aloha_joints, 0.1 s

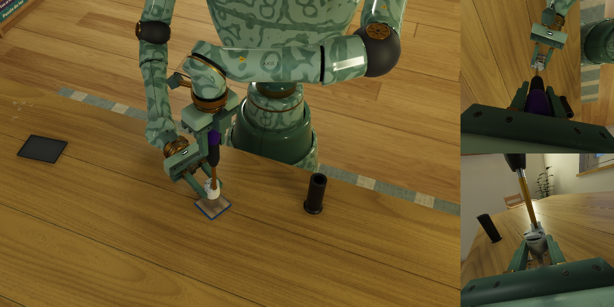R joints 17 18 -41 71 -58 35 -124, 471 -17 64, 49 86 -14, 87 -50 0, 35. L joints 88 10 -91 81 116 -104 -12, 481 -1 244, 1 -1 -100, -90 44 -1, 35. Torso joints 385. Base. Camera 1075 285 989, -60 -25 -76, -37 93 -1
[1.538, 0.167, -1.580, 1.409, 2.033, -1.823, -0.204, 0.31, 0.305, 0.320, -0.715, 1.240, -1.006, 0.618, -2.167, 0.32, 0.385, 0.000, 0.000, 0.000]

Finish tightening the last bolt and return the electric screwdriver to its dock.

[1.538, 0.171, -1.577, 1.407, 2.042, -1.826, -0.213, 0.22, 0.306, 0.320, -0.712, 1.240, -1.004, 0.616, -2.167, 0.30, 0.385, 0.000, 0.000, 0.000]
